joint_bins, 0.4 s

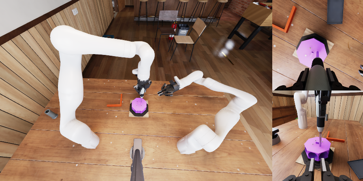R joints -54 95 -89 100 26 65 81, 416 -175 160, -32 89 -33, 94 34 0, 12. L joints 21 32 -45 87 23 71 -98, 370 -19 240, 0 0 -100, 50 -87 0, 34. Camera -85 4 819, 62 3 -79, 5 -100 0

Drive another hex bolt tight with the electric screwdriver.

128 128 128 128 128 128 128 35 129 129 129 129 129 126 127 73
